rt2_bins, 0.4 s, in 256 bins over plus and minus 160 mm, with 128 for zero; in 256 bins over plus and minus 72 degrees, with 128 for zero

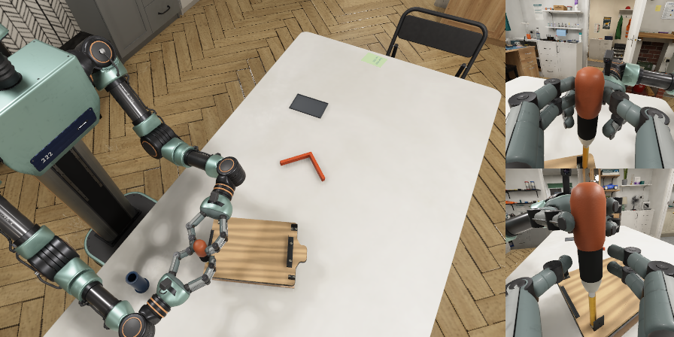R 636 -62 209, 13 99 0, 99 -13 0, 43, tips 0 -30 145, 12 29 147, -12 29 147. L 636 -53 258, 22 -97 -5, -98 -22 0, 27, tips 0 22 145, 12 -23 146, -12 -23 146. Base. Camera 949 -234 1088, -32 46 -83, 86 51 -5

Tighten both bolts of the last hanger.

0 128 129 132 128 128 124 168 128 128 128 128 128 128 128 128 128 128 128 132 127 128 124 229 128 128 128 128 128 128 128 128 128 128 128 128
